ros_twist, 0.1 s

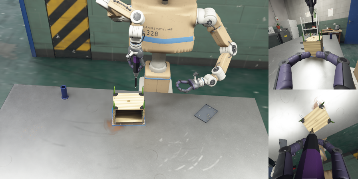R 381 -155 388, -3 2 -100, -53 -85 0, 26, tips 0 -25 146, 0 17 146. L 295 110 178, 34 -94 -3, -94 -34 -7, 12, tips 0 14 130, 0 -14 131. Base. Camera 1726 -138 1416, -75 -1 -66, -4 100 3

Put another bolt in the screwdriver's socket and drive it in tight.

right_twist: {linear: {x: 0.145, y: -0.171, z: -0.020}, angular: {x: 0.01, y: -0.01, z: 0.55}}
right_gripper: {position: 0.011}
right_thumb: {thumb_x: 0.000, thumb_y: 0.000, thumb_z: 0.000}
right_index: {index_x: 0.000, index_y: 0.000, index_z: 0.000}
left_twist: {linear: {x: 0.053, y: 0.175, z: -0.079}, angular: {x: 0.80, y: -1.01, z: -0.64}}
left_gripper: {position: 0.012}
left_thumb: {thumb_x: 0.000, thumb_y: 0.000, thumb_z: 0.000}
left_index: {index_x: 0.000, index_y: 0.000, index_z: 0.000}
cmd_vel: {linear: {x: 0.000, y: 0.000}, angular: {z: 0.00}}
